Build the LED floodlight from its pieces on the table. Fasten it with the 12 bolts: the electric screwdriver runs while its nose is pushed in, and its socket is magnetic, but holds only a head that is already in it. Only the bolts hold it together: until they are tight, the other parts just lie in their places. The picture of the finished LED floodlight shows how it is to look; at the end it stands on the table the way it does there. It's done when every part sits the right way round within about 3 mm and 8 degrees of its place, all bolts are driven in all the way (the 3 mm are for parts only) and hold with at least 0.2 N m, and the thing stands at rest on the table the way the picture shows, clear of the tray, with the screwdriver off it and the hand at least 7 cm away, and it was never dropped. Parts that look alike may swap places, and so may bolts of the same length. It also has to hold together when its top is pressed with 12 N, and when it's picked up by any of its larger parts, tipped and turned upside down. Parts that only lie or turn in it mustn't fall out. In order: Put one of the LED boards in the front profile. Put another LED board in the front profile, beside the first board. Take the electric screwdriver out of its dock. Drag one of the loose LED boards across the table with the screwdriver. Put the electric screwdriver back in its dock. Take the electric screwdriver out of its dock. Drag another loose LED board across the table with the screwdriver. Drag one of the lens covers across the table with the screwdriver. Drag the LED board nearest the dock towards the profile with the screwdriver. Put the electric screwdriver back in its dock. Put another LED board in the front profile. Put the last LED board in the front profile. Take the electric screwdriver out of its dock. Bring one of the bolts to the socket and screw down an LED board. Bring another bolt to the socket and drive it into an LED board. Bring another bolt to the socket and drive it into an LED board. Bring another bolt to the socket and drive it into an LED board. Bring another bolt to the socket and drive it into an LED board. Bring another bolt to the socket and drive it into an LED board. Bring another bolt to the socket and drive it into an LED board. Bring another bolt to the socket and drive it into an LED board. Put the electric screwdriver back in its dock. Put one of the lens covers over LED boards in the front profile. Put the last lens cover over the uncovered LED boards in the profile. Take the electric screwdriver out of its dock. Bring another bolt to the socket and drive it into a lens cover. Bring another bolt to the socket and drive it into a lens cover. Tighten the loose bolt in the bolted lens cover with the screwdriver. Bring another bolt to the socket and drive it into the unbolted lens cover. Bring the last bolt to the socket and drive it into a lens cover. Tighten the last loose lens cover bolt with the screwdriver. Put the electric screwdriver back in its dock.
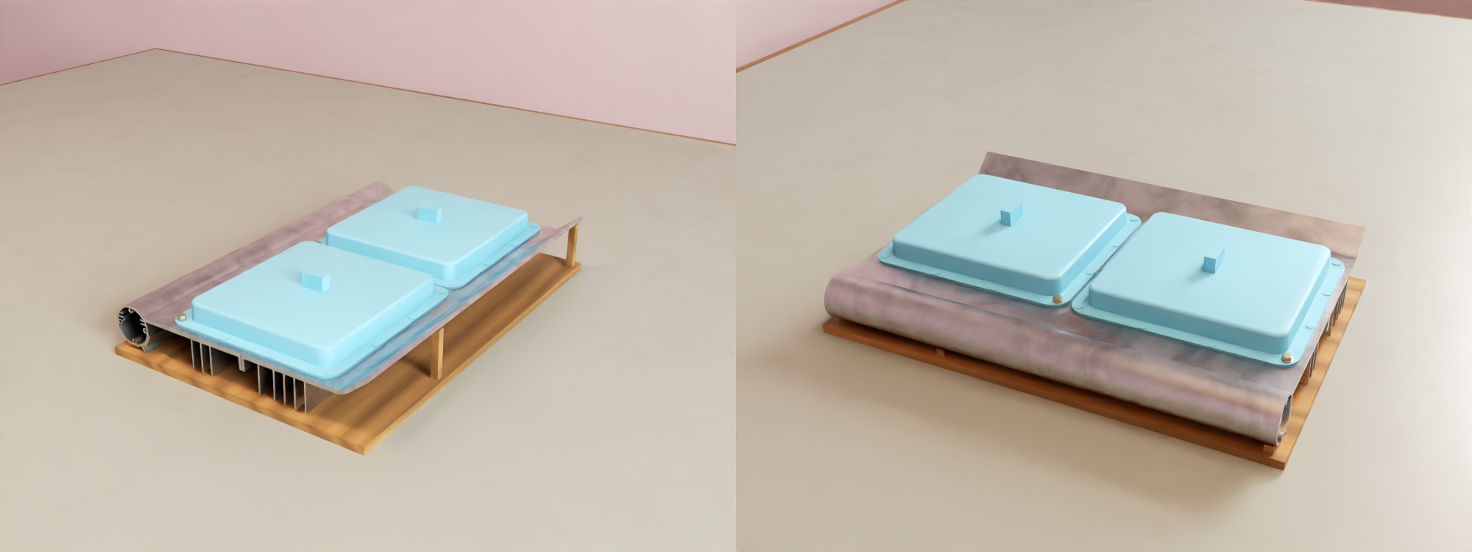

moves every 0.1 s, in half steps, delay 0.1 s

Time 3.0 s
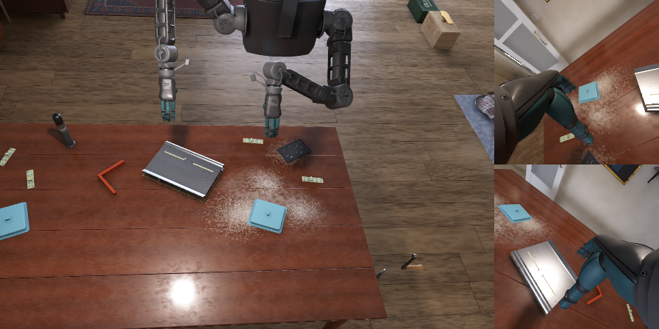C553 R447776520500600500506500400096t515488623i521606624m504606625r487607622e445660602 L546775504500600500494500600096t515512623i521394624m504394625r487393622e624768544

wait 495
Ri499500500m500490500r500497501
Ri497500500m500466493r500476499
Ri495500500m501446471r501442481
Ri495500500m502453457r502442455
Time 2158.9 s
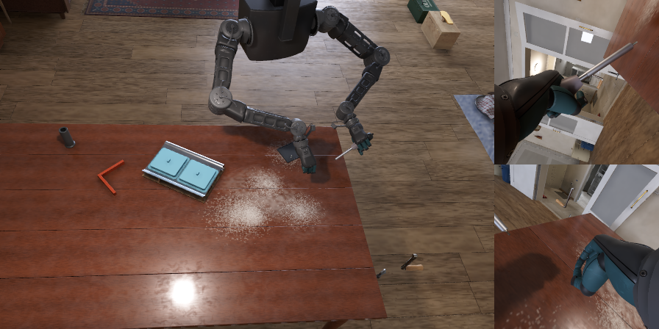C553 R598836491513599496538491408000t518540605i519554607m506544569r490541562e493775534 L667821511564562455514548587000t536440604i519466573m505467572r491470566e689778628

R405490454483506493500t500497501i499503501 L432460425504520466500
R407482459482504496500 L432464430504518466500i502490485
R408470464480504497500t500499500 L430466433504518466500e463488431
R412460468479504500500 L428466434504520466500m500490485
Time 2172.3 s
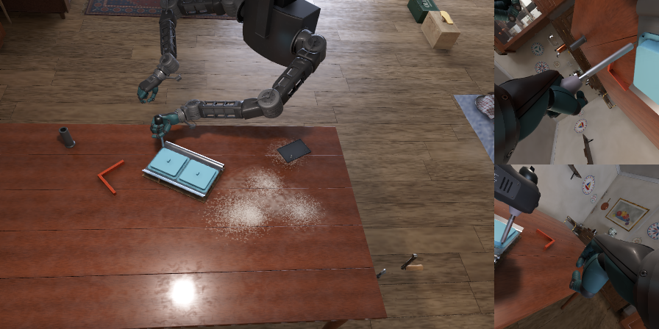C553 R406818568472591469440458432003t517534606i518560608m506543574r490540566e427764689 L426808507466506406594495465000t536439604i519466572m505467572r491470566e550772532

hold
Li502490486
hold
hold
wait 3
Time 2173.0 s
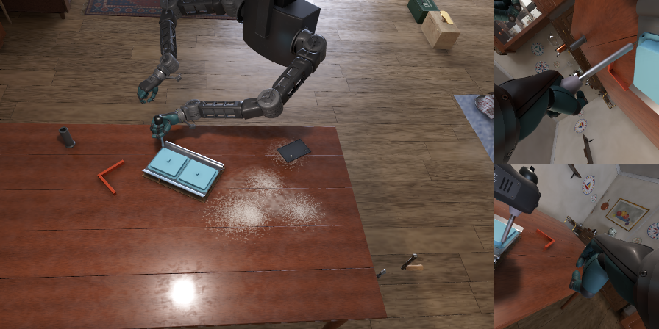C553 R406818568472591469440458432003t517534606i518560608m506543574r490540566e427764689 L426808507466506406594495465000t536439604i519466573m506467572r491470566e550772532

Lm501490485
hold
hold
Li501490485
hold
hold
Lm500491485r499489487
hold
hold
hold
hold
Lm499490485
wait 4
Li502490485r499489488
hold
hold
Lm500490485
hold
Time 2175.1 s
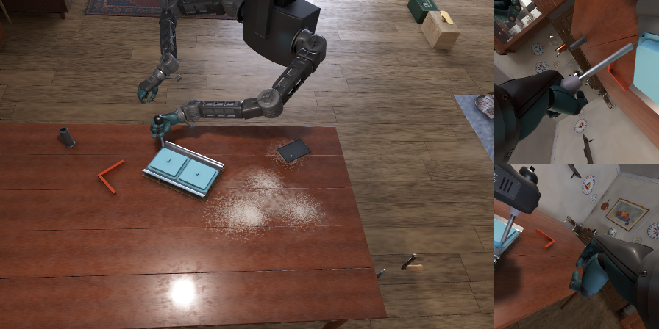C553 R406818568472591469440458432003t517534606i518560608m506543574r490540566e427764689 L426808507466506406594495465000t536439604i520466573m505467572r491470566e550772532

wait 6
Lm501490485
hold
Li501490484
hold
hold
Lm500490485
hold
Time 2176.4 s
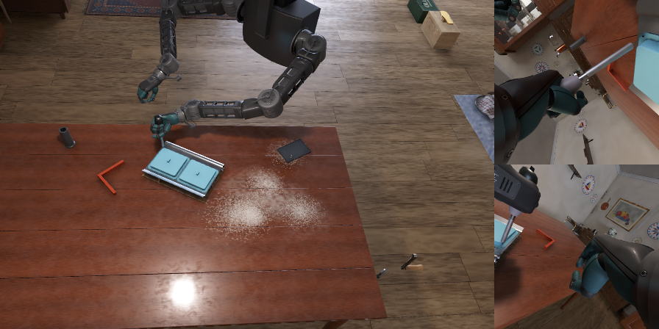C553 R406818568472591469440458432003t517534606i518560608m506543574r490540566e427764689 L426808507466506406594495465000t536439604i519466572m506467572r491470566e550772532

hold
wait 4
Lm499490485
hold
L499504498502500499500
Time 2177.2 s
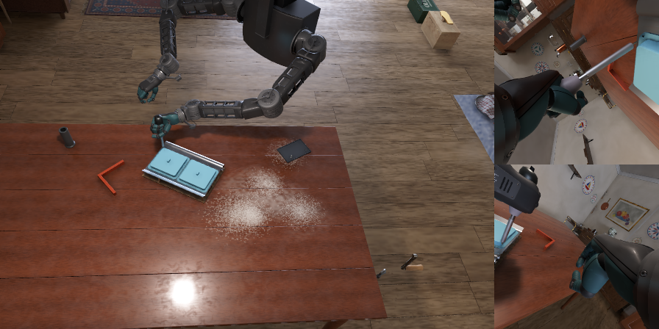C553 R406818568472591469440458432003t517534606i518560608m506543574r490540566e427764689 L426808507466506406594495465000t536439604i519466572m505467572r491470566e550772532

L499508498
L500510500
L498508501
L499506498502500499500m500490485
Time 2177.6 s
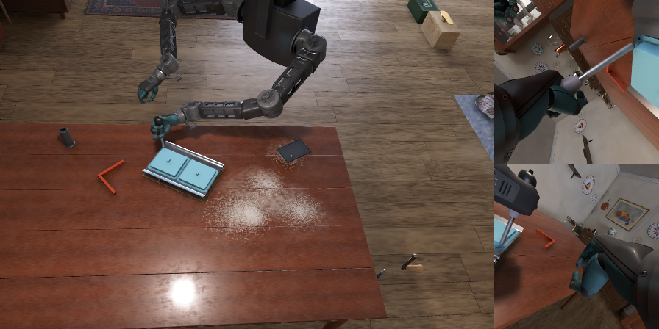C553 R406818568472591469440458432003t517534606i518560608m506543574r490540566e427764689 L426810507466506406594495465000t536439604i519466572m505467572r491470566e550773532

hold
L499502498
Li502490485
L500502500
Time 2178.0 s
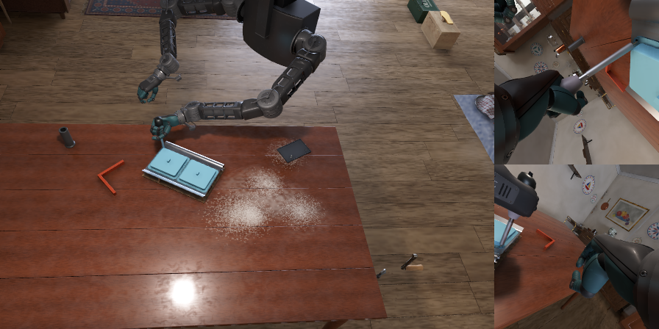C553 R406818568472591469440458432003t517534606i518560608m506543574r490540566e427764689 L426811507466506406594495465000t536439604i519466572m505467572r491470566e549774533

L500502500
L500504500
hold
L500498500m501490485
hold
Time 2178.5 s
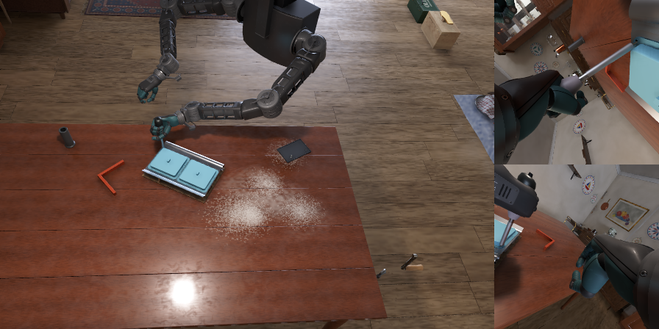C553 R406818568472591469440458432003t517534606i518560608m506543574r490540566e427764689 L426811507466507406594495465000t536439604i520466573m506467572r491470566e549774532

hold
hold
hold
hold
Lm500490485
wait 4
Li501490485
Lm499490485
hold
hold
hold
L500500500
hold
hold
Lm500490485
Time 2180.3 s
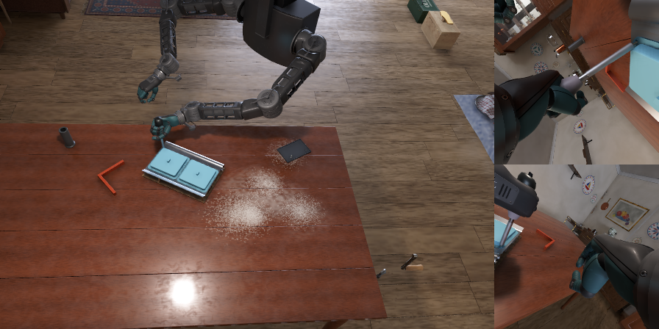C553 R406818568472591469440458432003t517534606i518560608m506543574r490540566e427764689 L426811507466506406594495465000t536439604i520466573m505467572r491470566e549774533

hold
hold
hold
hold
Li502490485
hold
Lm501490485
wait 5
Lm500490485
hold
Lr500488489
hold
hold
Lr499489488
hold
Li501490485
Lm499490485
L501502502
hold
L502502504r499489488
L500504504
L500504504
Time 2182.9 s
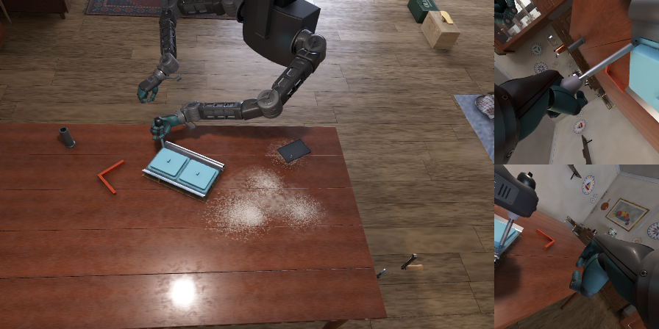C553 R406818568472591469440458432003t517534606i518560608m506543574r490540566e427764689 L426811507466506406594495465000t536439604i519466573m505467572r491470566e550774533

L500504504m500490485
L501504506
hold
hold
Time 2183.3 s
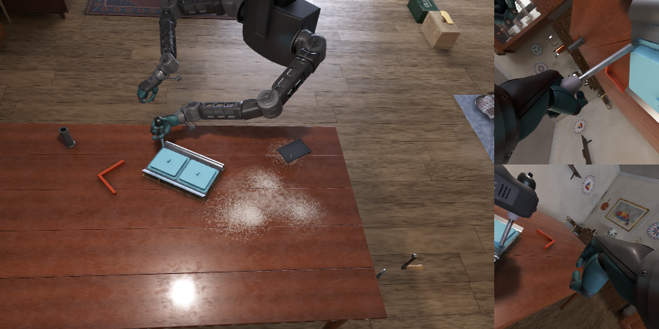C553 R406818568472591469440458432003t517534606i518560608m506543574r490540566e427764689 L426811508466507406594494465000t536439604i519466573m505467572r491470566e550774533

hold
L499500498m501490485
hold
L500500496i502490485
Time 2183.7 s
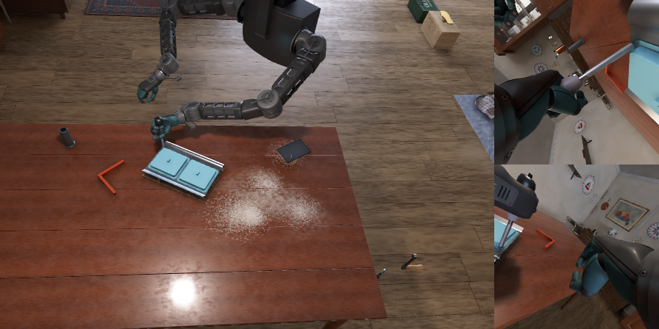C553 R406818568472591469440458432003t517534606i518560608m506543574r490540566e427764689 L426811508466507406594495465000t536439604i519466573m505467572r491470566e549774533

hold
hold
hold
hold
hold
